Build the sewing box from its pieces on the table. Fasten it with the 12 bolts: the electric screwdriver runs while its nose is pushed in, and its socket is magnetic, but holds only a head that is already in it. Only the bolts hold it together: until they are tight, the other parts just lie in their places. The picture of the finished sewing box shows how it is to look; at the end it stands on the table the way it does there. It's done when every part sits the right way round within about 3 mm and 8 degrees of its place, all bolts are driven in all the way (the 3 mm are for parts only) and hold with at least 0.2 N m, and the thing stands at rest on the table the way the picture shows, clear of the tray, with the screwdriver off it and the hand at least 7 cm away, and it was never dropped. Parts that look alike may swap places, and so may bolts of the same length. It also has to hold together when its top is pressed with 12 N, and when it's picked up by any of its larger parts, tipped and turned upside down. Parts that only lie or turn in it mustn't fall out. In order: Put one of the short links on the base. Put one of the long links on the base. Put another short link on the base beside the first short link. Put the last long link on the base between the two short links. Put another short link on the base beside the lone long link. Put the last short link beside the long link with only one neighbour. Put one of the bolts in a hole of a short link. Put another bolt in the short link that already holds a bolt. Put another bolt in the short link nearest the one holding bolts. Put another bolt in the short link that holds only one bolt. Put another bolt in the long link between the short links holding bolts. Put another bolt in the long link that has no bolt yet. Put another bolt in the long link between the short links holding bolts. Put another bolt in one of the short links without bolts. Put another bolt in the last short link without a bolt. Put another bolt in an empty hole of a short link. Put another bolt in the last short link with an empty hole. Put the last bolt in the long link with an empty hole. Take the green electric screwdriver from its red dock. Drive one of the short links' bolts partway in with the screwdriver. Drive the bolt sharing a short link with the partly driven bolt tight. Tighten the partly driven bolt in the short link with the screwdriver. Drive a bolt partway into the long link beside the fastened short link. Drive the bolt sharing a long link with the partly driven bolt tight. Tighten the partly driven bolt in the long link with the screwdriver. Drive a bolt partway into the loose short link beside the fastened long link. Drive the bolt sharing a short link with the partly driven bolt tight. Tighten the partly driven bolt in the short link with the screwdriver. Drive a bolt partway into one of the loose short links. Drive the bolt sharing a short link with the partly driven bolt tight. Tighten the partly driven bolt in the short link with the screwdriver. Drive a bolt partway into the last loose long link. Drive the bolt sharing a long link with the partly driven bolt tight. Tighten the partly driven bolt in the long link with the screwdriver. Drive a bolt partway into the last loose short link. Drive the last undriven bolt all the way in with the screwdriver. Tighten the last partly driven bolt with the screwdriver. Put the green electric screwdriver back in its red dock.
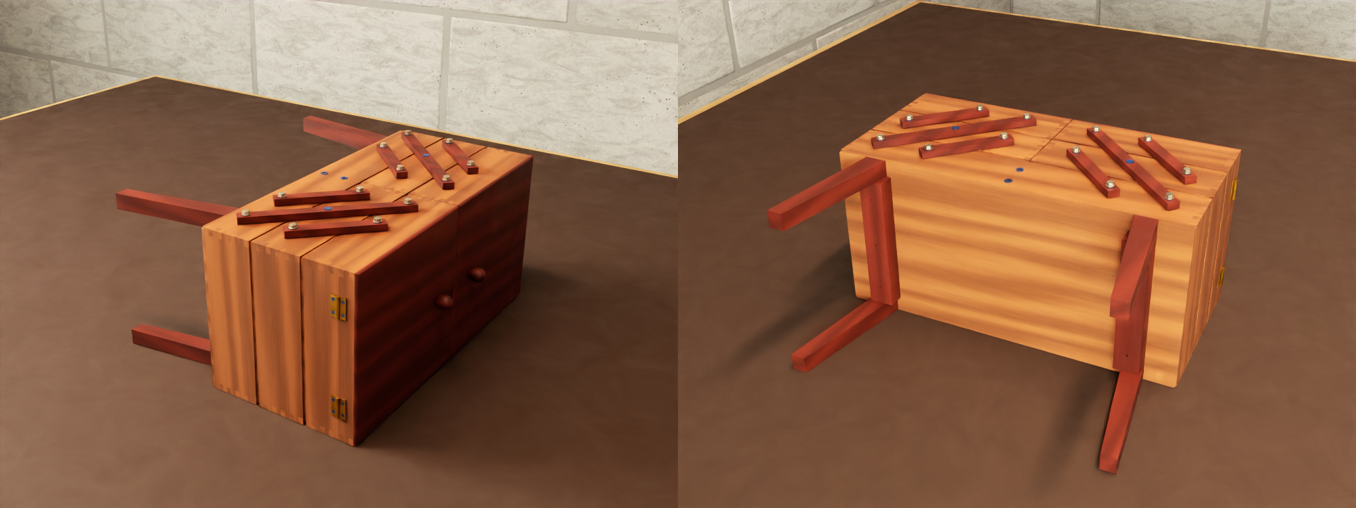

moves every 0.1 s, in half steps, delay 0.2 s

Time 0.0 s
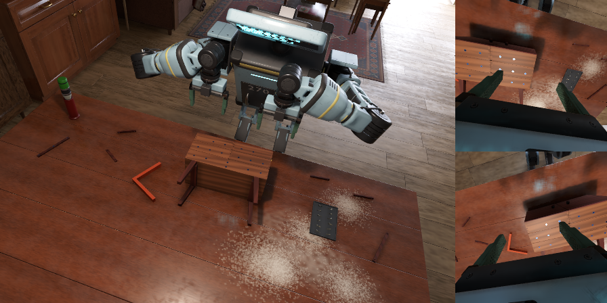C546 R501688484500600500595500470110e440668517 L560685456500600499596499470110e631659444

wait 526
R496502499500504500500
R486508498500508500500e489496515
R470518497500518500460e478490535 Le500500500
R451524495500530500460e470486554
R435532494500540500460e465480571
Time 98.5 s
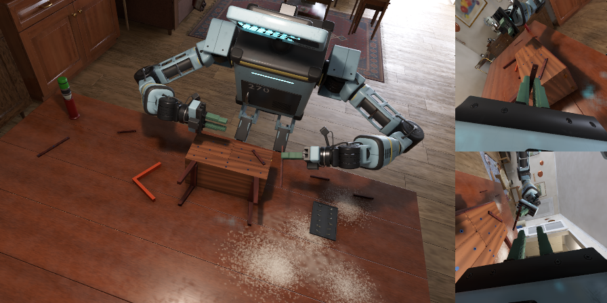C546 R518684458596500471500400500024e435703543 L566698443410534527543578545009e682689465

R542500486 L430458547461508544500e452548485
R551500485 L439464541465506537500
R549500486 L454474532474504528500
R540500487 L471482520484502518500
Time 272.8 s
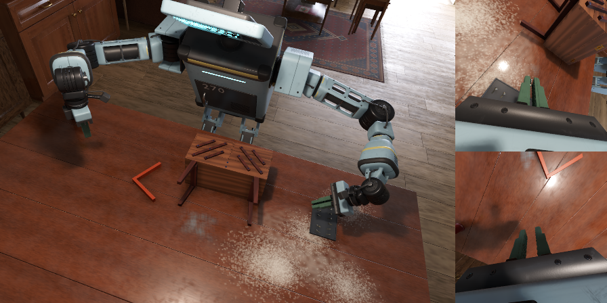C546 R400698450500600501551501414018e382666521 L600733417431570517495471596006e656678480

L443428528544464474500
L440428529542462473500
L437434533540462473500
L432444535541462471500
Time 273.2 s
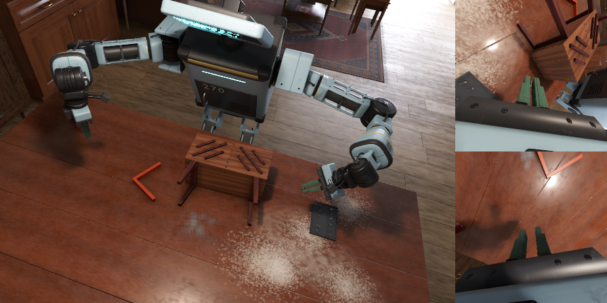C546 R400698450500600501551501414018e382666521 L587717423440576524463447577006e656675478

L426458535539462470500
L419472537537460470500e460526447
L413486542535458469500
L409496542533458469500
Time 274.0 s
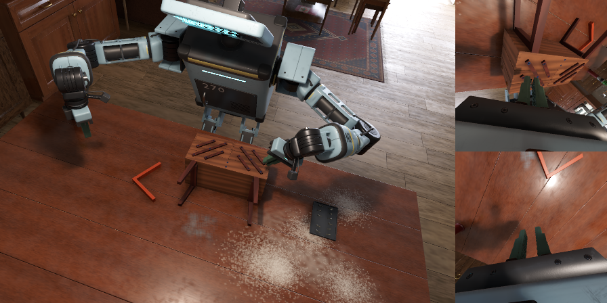C546 R400698450500600501551501414018e382666521 L552705439459584536411454507006e639686457

L408500544525456462500
L409502541524458464500
L420508533520462469500
L437514526515468473500
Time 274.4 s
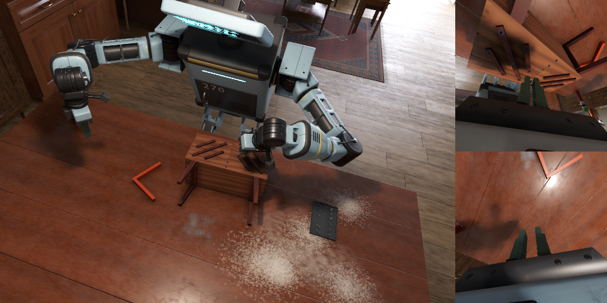C546 R400698450500600501551501414018e382666521 L532705449471586541406482471006e620689444

L458518520510478480500
L477520514506486489500
L492520506
L499514502
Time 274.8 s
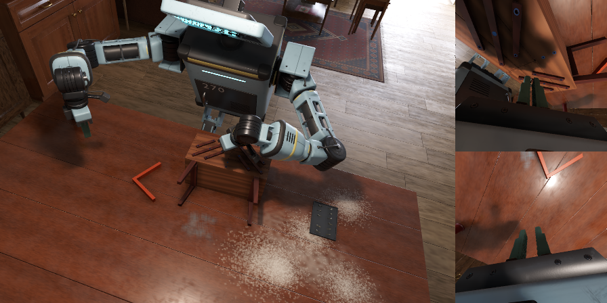C546 R400698450500600501551501414018e382666521 L520708454478587545413503451006e604689437

L500506500502500501500
hold
L500500500
hold
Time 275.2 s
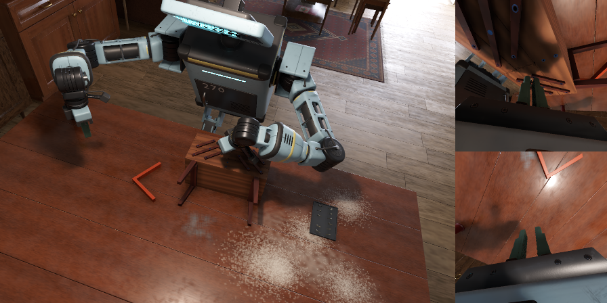C546 R400698450500600501551501414018e382666521 L519711455477586545414504449006e603691438

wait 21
L496502501
L489506503
L486508504
L491508501
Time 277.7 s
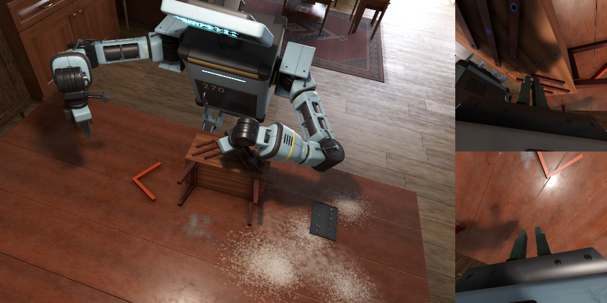C546 R400698450500600501551501414018e382666521 L519711455477586545414504450006e603691438

L498508499
L500506500
L502504501
hold
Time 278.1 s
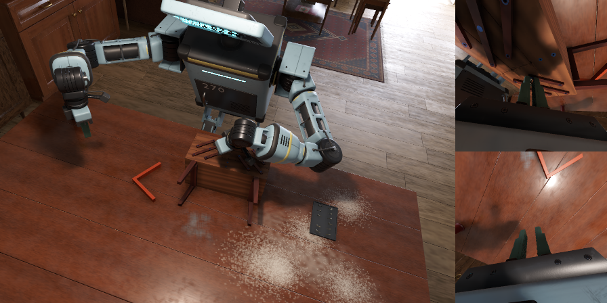C546 R400698450500600501551501414018e382666521 L517713455477586545414504450006e602692438

hold
L502502501
hold
L501500498
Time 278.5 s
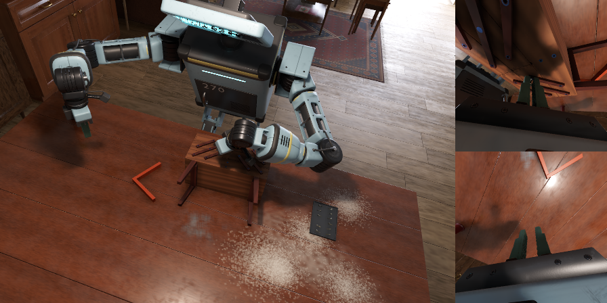C546 R400698450500600501551501414018e382666521 L517713455477586545414504450006e602692438

L499500497
hold
L498502499
hold
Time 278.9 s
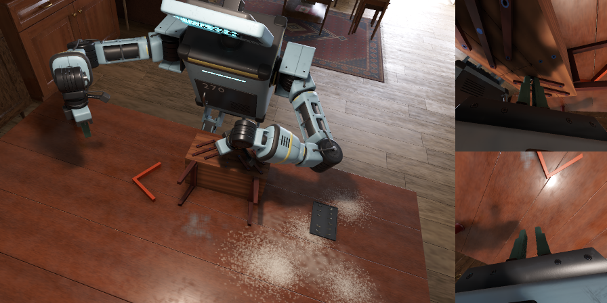C546 R400698450500600501551501414018e382666521 L517713455477586545414504450006e602692438

L499502502
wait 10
L501502498
L501504496
L501504498
